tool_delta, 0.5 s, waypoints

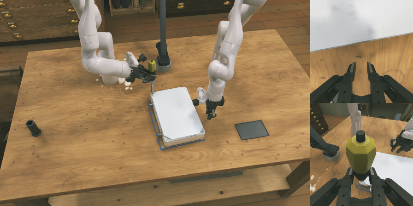R -26 906 882, 72 58 38, 47 0 -88, 32. L 275 1073 765, 0 100 0, -5 0 100, 28. Camera 1131, 0 79 61, 100 0 0

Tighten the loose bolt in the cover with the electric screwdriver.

R497500505500501500468 L500500500
